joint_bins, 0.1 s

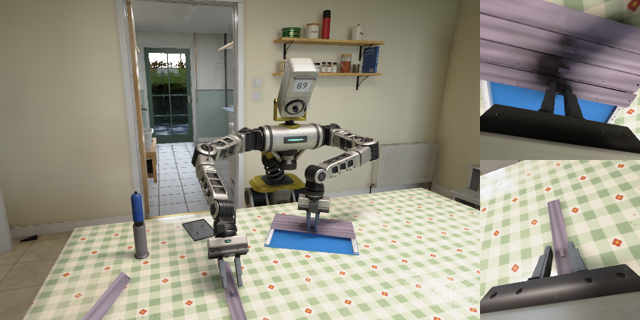R joints 87 52 -111 60 -95 25 21, 664 -441 38, 70 -4 -71, -6 -100 0, 30. L joints 89 0 -101 78 -89 79 -133, 425 -70 31, 0 0 -100, 52 86 0, 17. Torso joints 313. Base. Camera 1320 -600 554, -93 26 -25, 27 96 0

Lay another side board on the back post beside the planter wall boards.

128 128 128 128 128 128 128 68 128 127 128 128 128 128 129 0 128 128 128 128
